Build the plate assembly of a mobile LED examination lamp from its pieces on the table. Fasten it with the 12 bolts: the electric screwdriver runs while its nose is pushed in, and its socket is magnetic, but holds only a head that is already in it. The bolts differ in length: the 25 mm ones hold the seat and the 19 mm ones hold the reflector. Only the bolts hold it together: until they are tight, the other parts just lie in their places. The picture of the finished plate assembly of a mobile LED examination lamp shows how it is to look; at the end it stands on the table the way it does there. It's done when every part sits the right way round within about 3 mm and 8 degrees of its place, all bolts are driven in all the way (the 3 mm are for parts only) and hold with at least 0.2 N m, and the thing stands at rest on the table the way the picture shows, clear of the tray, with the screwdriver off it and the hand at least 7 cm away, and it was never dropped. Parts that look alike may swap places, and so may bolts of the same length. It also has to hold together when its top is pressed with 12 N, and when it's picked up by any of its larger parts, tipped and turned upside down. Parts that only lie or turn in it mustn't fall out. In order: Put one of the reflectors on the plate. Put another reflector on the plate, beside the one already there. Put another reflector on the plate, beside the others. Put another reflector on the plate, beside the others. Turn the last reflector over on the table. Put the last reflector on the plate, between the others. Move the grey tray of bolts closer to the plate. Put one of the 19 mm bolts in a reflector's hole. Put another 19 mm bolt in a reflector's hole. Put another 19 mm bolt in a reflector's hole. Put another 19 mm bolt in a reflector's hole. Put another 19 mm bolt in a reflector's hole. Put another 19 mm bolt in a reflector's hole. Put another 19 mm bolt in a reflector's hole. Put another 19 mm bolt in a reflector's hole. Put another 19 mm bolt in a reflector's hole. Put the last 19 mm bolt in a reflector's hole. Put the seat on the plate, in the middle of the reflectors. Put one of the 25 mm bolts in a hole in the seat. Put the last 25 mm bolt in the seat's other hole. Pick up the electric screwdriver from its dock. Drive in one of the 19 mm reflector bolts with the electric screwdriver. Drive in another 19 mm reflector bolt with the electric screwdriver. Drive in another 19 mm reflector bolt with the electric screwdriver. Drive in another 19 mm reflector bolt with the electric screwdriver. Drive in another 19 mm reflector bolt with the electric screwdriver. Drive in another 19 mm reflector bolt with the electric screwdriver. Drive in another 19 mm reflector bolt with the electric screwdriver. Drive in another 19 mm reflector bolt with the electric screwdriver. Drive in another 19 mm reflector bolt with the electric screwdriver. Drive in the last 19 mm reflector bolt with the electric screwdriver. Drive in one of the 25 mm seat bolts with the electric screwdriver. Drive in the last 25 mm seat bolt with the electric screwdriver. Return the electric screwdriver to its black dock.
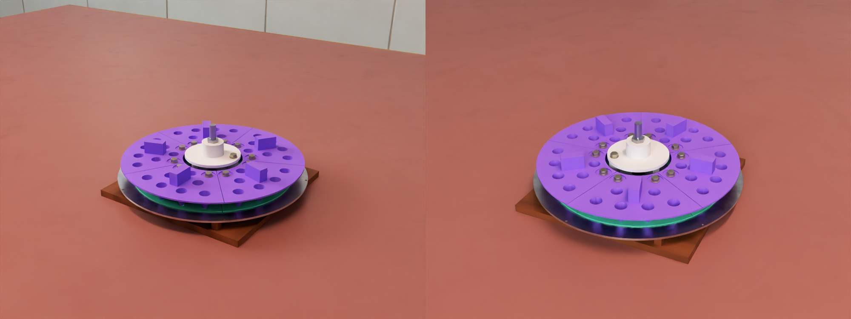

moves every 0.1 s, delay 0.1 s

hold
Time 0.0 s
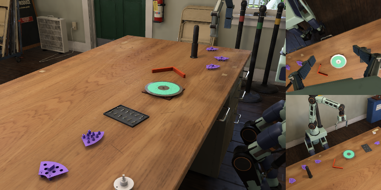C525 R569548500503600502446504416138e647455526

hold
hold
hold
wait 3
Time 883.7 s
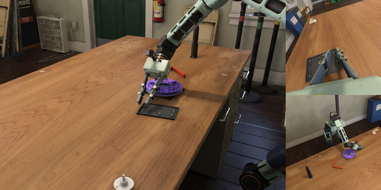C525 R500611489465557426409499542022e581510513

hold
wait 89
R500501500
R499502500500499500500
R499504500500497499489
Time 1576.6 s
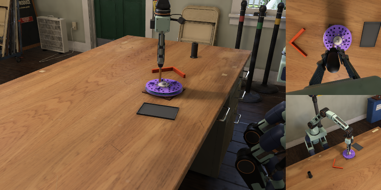C525 R518586542499600501497501400032e600482537

hold
hold
hold
hold
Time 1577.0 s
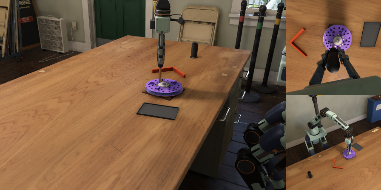C525 R518586542500600501497501400032e600482536

hold
R501505500
hold
hold
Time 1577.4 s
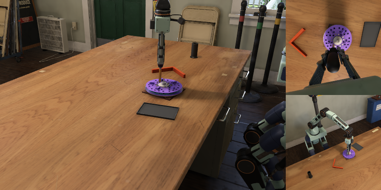C525 R519586542499600501497501400032e600482536

hold
hold
hold
hold
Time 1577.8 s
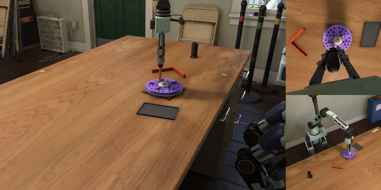C525 R519586542499600501497501400032e600482536

R500505500
hold
hold
hold
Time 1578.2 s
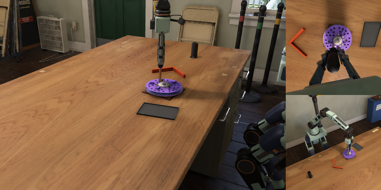C525 R518586542499600501497501400032e600483536

hold
hold
hold
hold
